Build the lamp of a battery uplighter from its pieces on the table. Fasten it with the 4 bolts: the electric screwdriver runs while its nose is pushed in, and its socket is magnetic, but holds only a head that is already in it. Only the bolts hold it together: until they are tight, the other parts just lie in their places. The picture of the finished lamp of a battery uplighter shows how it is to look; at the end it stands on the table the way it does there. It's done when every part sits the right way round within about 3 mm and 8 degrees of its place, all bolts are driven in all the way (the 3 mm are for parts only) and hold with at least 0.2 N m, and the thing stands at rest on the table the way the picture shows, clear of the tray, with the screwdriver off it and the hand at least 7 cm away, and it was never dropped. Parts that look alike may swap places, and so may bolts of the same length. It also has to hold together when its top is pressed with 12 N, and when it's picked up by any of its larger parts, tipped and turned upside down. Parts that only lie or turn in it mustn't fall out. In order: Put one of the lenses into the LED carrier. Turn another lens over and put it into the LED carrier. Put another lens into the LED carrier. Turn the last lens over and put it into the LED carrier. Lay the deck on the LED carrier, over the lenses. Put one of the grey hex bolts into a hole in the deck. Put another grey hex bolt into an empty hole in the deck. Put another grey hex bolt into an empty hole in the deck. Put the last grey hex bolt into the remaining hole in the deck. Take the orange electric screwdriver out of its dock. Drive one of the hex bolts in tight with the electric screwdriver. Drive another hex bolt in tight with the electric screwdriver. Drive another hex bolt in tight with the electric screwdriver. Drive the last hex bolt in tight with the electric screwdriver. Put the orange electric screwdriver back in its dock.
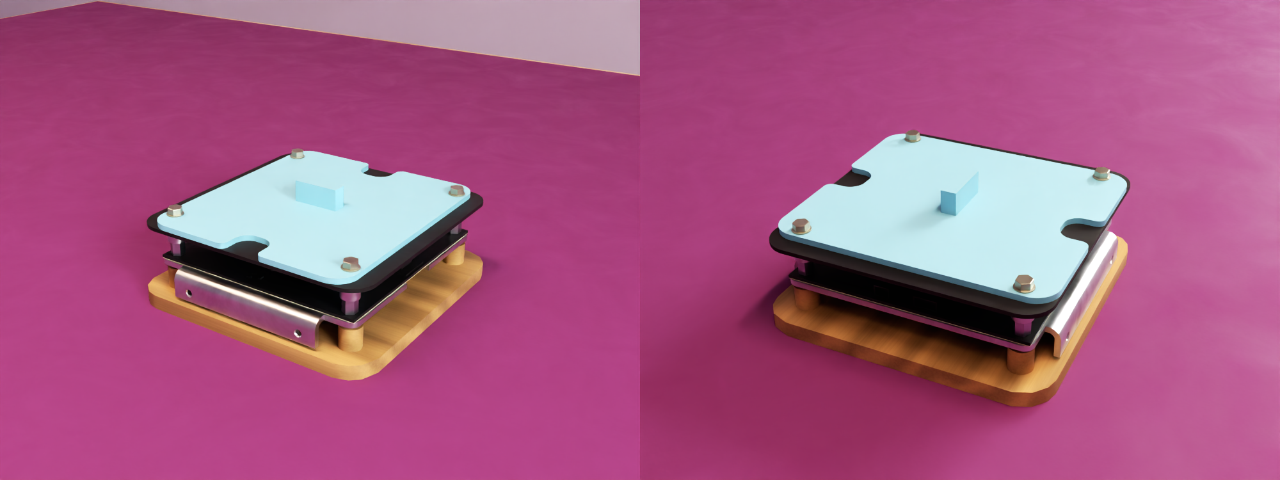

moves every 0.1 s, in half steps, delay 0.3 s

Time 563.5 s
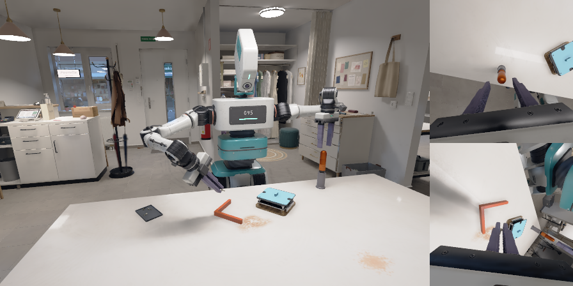C514 R509603468559572536553432551008e427554507 L642577534500600500414500449064e676535595

R559488504541534505500
R556488503542534507500
R555488501545532508500
R558486502545530508500
R558486502545530508500
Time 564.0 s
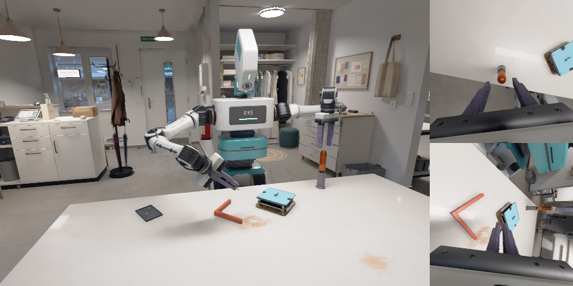C514 R525600469568561541567425502008e434556502 L642577534500600500414500449064e676535595

R558490502545528508500e525504484
R558492502546528509500
R557492500546526509500
R558494502547524508500
R557504505549522510500
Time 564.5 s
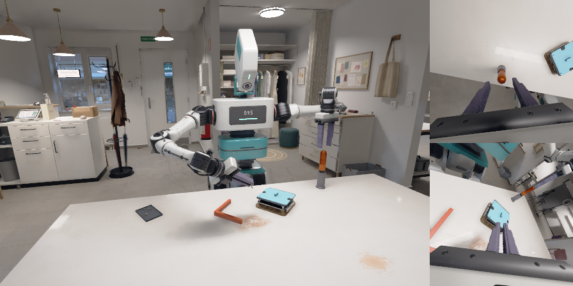C514 R541597470575548545566441453008e442558496 L642577534500600500414500449064e676536595

R555512508549522510500
R551524513550520512500
R544538515550518512500
R533540512541516510500
R523534511530512507500e520532509
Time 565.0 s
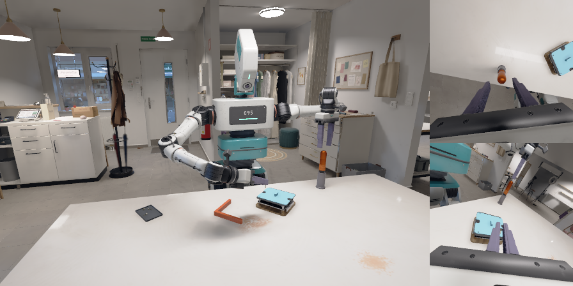C514 R556599472580534548557478421008e451564494 L642577534500600500414500449064e676536595

R513522506517506504500
hold
hold
hold
hold
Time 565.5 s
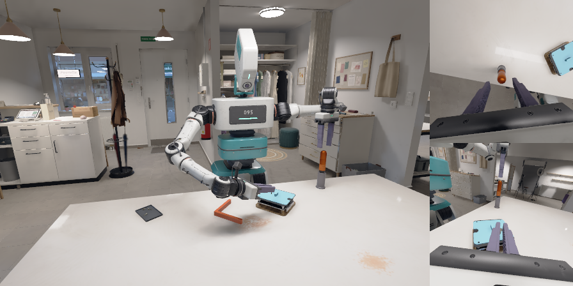C514 R562607474583527549551501414008e456570495 L642577534500600500414500449064e676535595

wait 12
R501500502
R511502507
R528504515
R550506528
R568508538
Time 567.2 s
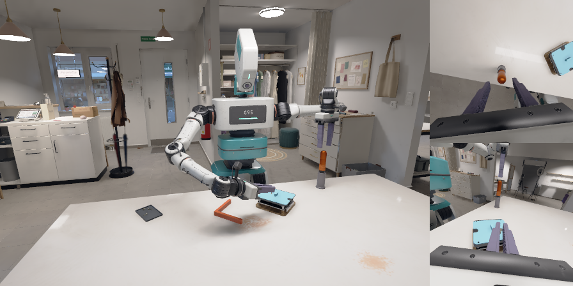C514 R563607474583527549551501414008e457570495 L642577534500600500414500449064e676535595

R578510546
R580508549
R572512545
R558516537e532510499
R538518523
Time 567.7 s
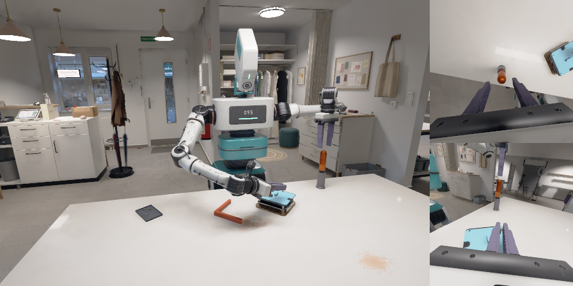C514 R581609485583527549551501414008e465575495 L642577534500600500414500449064e676535595

R522516512
R510512505
hold
hold
hold
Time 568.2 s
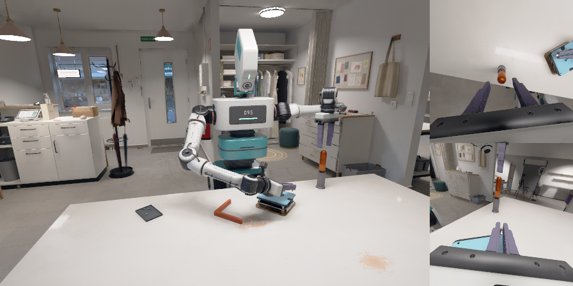C514 R591613491583527549551501414008e471577495 L642577534500600500414500449064e676535595

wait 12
R500502500
R500506500
R500506500
R499506498
R499506498
hold
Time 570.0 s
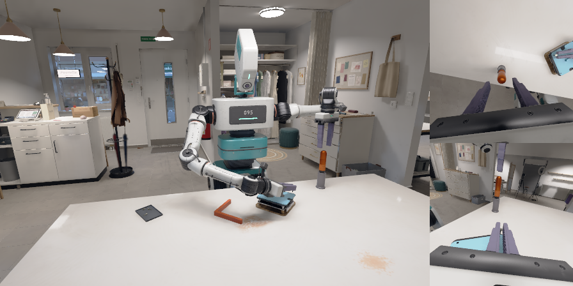C514 R591614491583527549551501414008e471578495 L642577534500600500414500449064e676535595

R500504500
hold
R500504500
R499504498
R497506499
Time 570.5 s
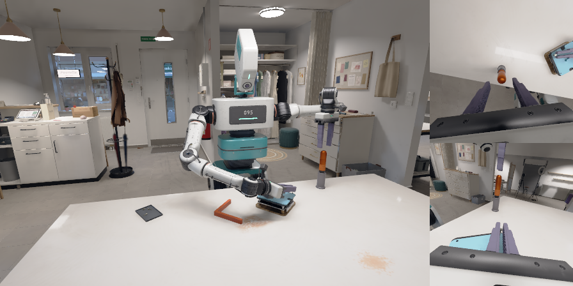C514 R591615491583527549551501414008e472578495 L642577534500600500414500449064e676535595

R500506500
hold
hold
hold
hold
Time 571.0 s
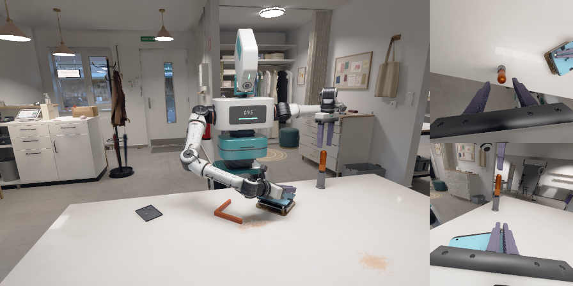C514 R590615491583526549551501414008e472579496 L642577534500600500414500449064e676535595

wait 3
R498502501
R498498501
R501496502
hold
hold
R500502500
R500506500
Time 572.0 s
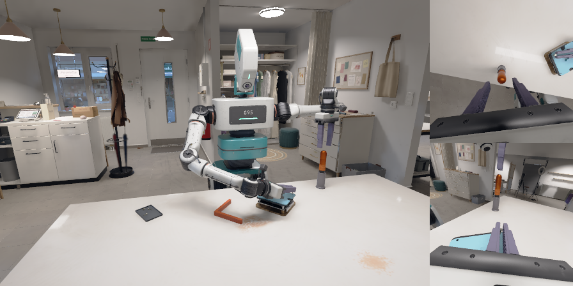C514 R591615491583527549551501414008e472578495 L642577534500600500414500449064e676535595

R500506500
R500504500
hold
hold
hold
hold
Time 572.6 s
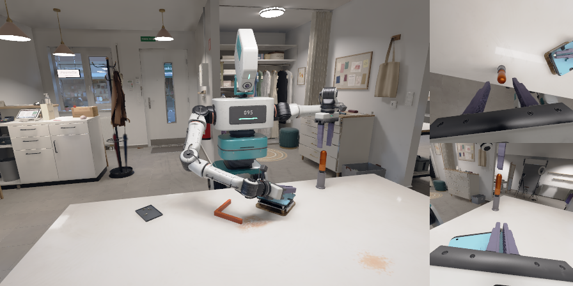C514 R591616491583527549551501414008e472579496 L642577534500600500414500449064e676535595

hold
R499502498
R499504498
R500506500
R500506500
R500504500
R500502500
hold
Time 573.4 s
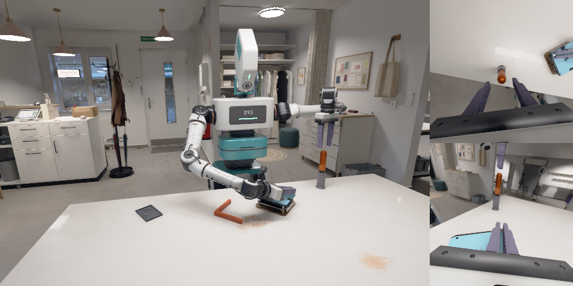C514 R590617491583527549551501414008e472579496 L642577534500600500414500449064e676535595

hold
hold
hold
R500500500500500500515
R500500500500500500509
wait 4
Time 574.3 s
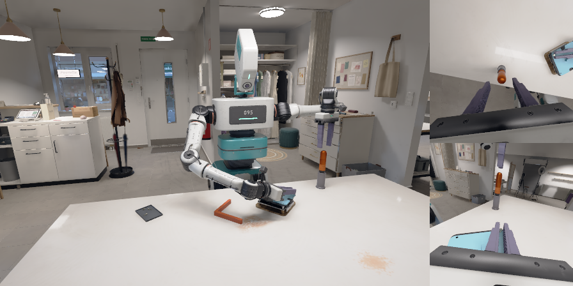C514 R590617491583527549551501414023e472579496 L642577534500600500414500449064e676535595

hold
hold
hold
hold
hold
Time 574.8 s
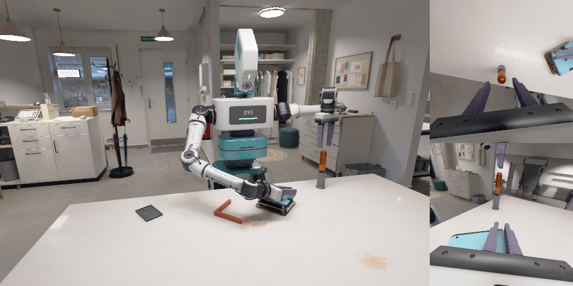C514 R590617491583527549551501414017e472579496 L642577534500600500414500449064e676535595

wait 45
R500498500
R500484500
R497466499499500503500
R487452498497500507500
R476446499494500509504
R448460497489500512500e443448484
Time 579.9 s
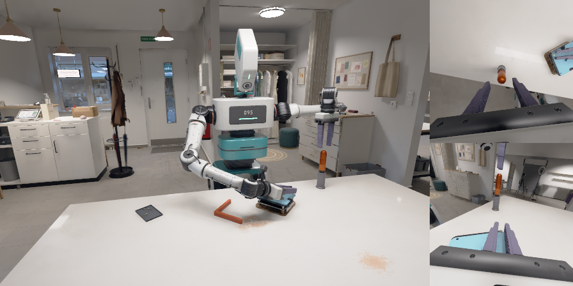C514 R590614491583528549551501414017e471578495 L642577534500600500414500449064e676535595

R419484498486498516503
R400502494486496518500
R394510488487496517500
R394510485486496516500e431458517
R397510489486496518503
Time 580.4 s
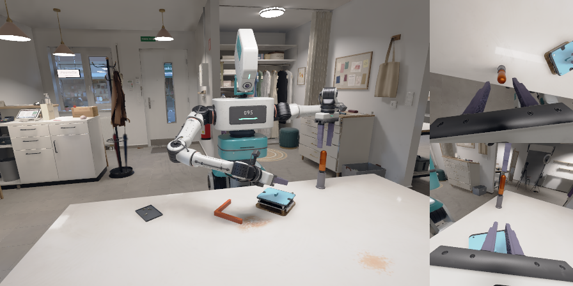C514 R573606490578543545551498414021e454565493 L642577534500600500414500449064e676535595

R398508491486496518500
R396506487486496518504
R393506487486496518500
R393506487487496520500
R394508488488496519500
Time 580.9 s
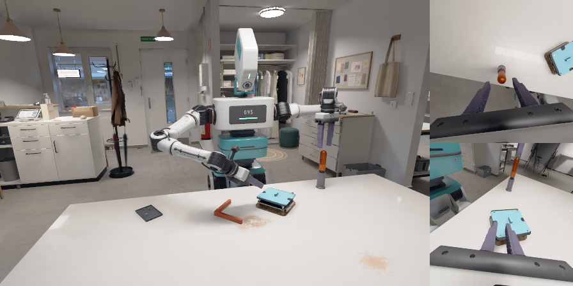C514 R545608486568561539554495416024e436554499 L642577534500600500414500449064e676535595

R392510489487496517503
R391510488486496518500e456468539
R393508487487496520500
R392508485487496520500
R387510485487496520503
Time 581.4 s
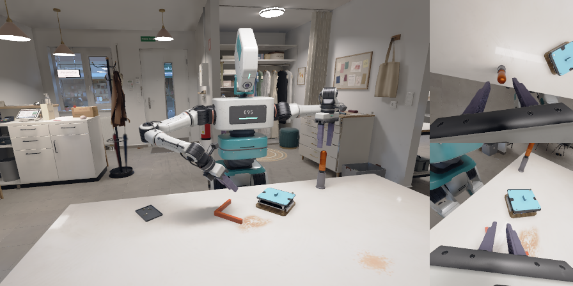C514 R515611482556577532557493418027e422546510 L642577534500600500414500449064e676535595

R388510487488496519500
R393510491488494519500
R396508492487494520500
R395506490487496520500
R393504487487496520500e482482539
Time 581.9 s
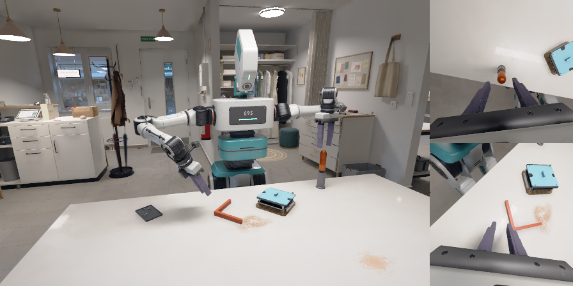C514 R485613479540589523561493421030e413542523 L642577534500600500414500449064e676536595

R392504485488496519504
R393504487488496519500
R392504489488496522505
R394506488488496522500
R400510487488496519500
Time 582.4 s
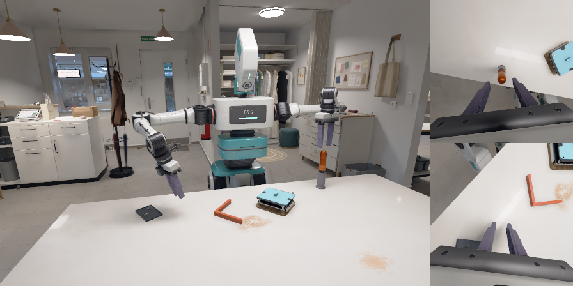C514 R455614475523596513565494424030e408538534 L642577534500600500414500449064e676535595

R414524490488496519500
R428538493490496518500
R448542497492496514500
R470538497495498510500
R487524498
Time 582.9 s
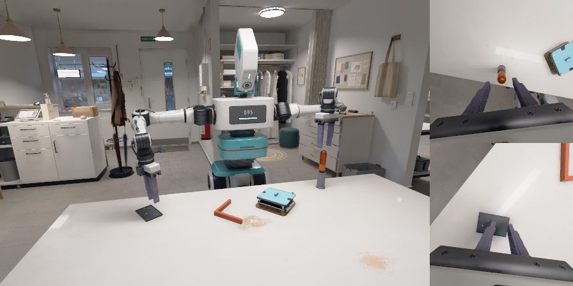C514 R430620472505600503569498427035e405536541 L642577534500600500414500449064e676535595

hold
R500502500
hold
hold
hold
hold
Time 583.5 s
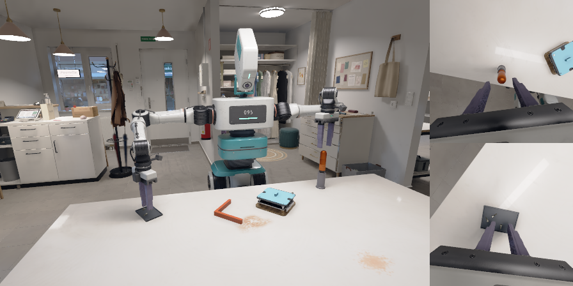C514 R426625472501600500569500428035e405536541 L642577534500600500414500449064e676535595

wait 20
R500506500500500500485
R500518500500498500500
R500526500500496500480
R500524500
R500518500
R499516503
R498514501
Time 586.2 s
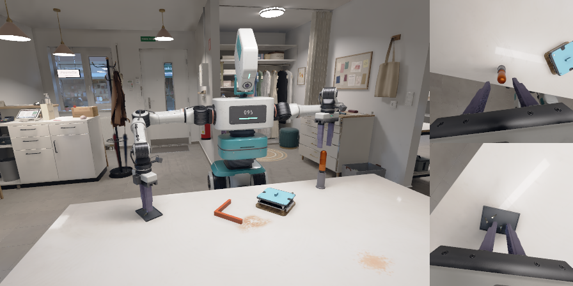C514 R426629472501600500571500429015e406537540 L642577534500600500414500449064e676535595

R500512500
R500510500
hold
hold
R500502500500500500485
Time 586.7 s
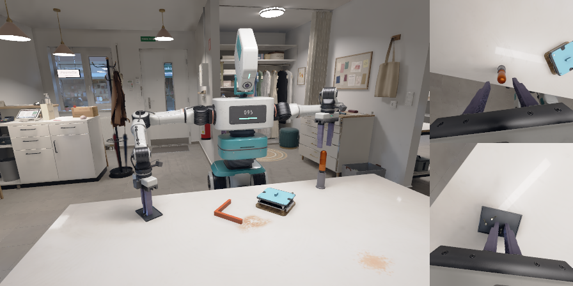C514 R426633472501600500571500429015e406538539 L642577534500600500414500449064e676535595

hold
hold
hold
hold
hold
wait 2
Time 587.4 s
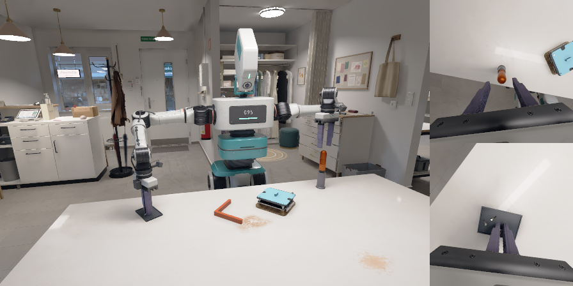C514 R426633472501600500571500429009e406538539 L642577534500600500414500449064e676535595

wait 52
R500490500
R501472502501500497500
R506444501502500496500
R513420502503502493500
R538422507507504489500
R563438510513504483500
R586460513515504479500
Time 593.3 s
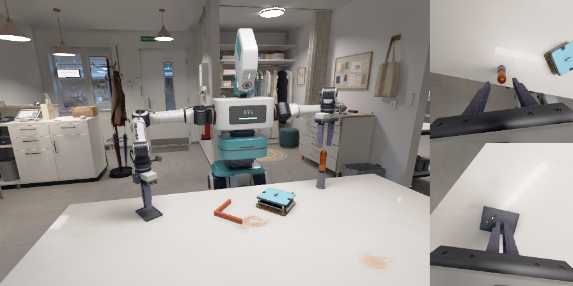C514 R427622472504600501570498429009e405536542 L642577534500600500414500449064e676535595

R598476514516504476500
R603486518516506476500
R604490520516506476500
R606488519516506476500
R605486517517506475500e512504467
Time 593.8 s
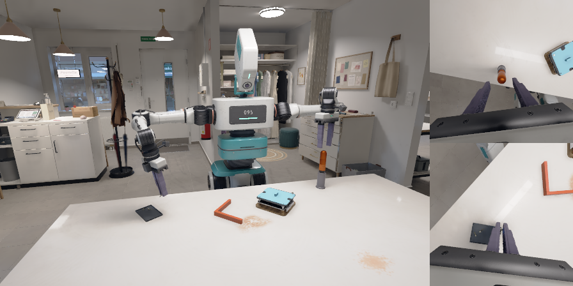C514 R450611476522597513566495425009e407537537 L642577534500600500414500449064e676535595

R604486516517504475500 Le500504500
R606486515516504476500e516506464
R606484515516506476500 Le501506497
R604480516516506476500e518504465
R606480519516504476500 Le501506497
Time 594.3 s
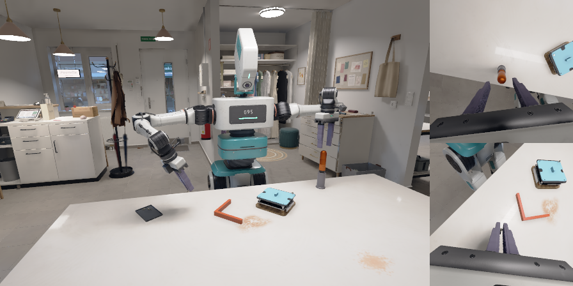C514 R479608481543586526561493421009e410540527 L642577534500600500414500449064e676535595

R606476519517504478500e522506463
R604480520519504477500
R601478515517506478500
R599484516519506477500
R599482516519504477500e532522464
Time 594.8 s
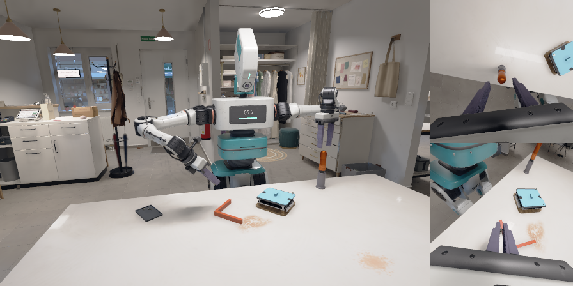C514 R508602486561570537556494418009e417543517 L642577534500600500414500449064e676534595

R598484517517504478500 Le501508497
R595488516517504478500e536532466
R593496517519504477500
R590508517517504478500
R577526518514504482500
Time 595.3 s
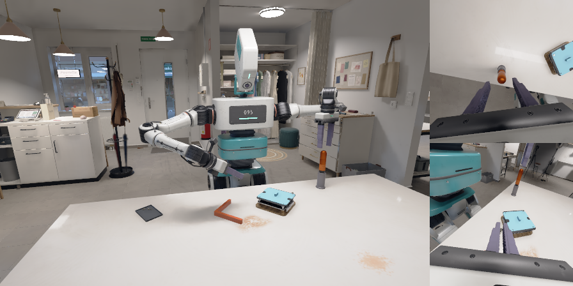C514 R535598491575549545553498415009e426551507 L642577534500600500414500449064e676536595

R559540520514502484500
R538542516509502488500
R522532512505502492500
R509518506
R502508503502500499500
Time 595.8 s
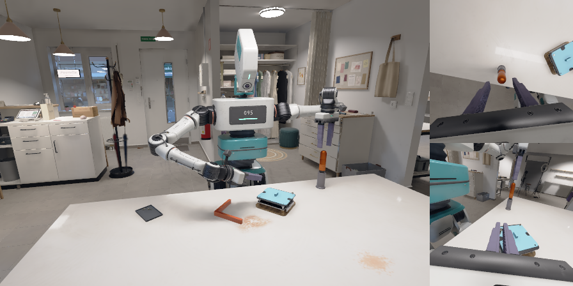C514 R554605496582529549551501414009e437564502 L642577534500600500414500449064e676535595

R500502500
hold
hold
hold
hold
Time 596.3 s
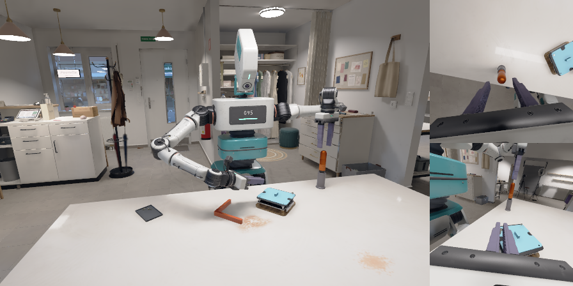C514 R555607497583527549550501414009e438566503 L642577534500600500414500449064e676535595

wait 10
R505500504
R515502512
R526508524
R540512534
R548516539
R544522534
R535524523
